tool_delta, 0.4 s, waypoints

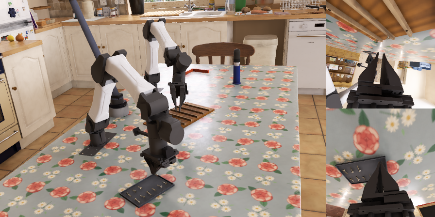R -79 602 930, 2 100 -2, 73 0 69, 2. L 24 552 1322, -11 67 -73, 99 6 -10, 12. Camera 1389, -3 38 92, 100 7 0

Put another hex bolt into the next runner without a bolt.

R504534470489494486499 L480481494530492500501
